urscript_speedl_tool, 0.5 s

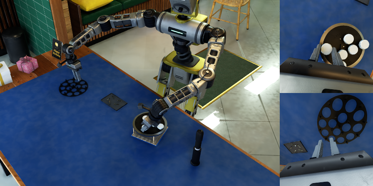R -412 1187 1600, 17 98 -10, -68 19 71, 23. L 20 1175 1142, -34 91 25, 60 1 80, 36. Base. Camera 1280, -1 64 77, 100 1 0

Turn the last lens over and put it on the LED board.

speedl(in_tool([0.021, 0.087, 0.028, -0.32, 0.07, 0.04]), a=5) # right
rq_move(201) # right
speedl(in_tool([-0.013, 0.001, 0.021, 0.00, 0.00, 0.00]), a=5) # left
rq_move(178) # left
set_base([0.000, 0.000, 0.000])
